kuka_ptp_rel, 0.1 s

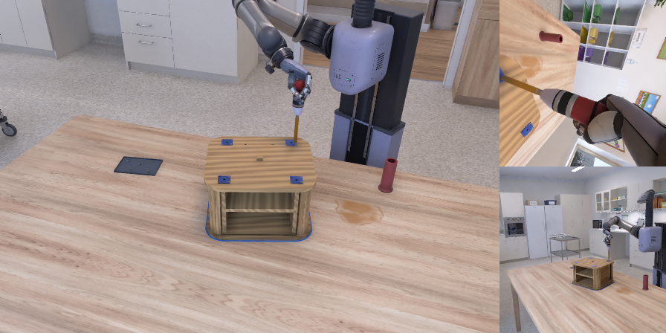R joints 128 43 63 114 -30 -27 -103, 454 65 357, 61 44 -66, -59 81 1, 0, tips 16 43 100, 17 47 106, 4 36 99, -11 40 102. Torso joints 782. Base. Camera 1387 764 912, -60 -57 -56, -69 72 1

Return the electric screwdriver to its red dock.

PTP_REL {A1 0.26, A2 -0.18, A3 0.39, A4 -0.64, A5 0.30, A6 -0.69, A7 0.19}
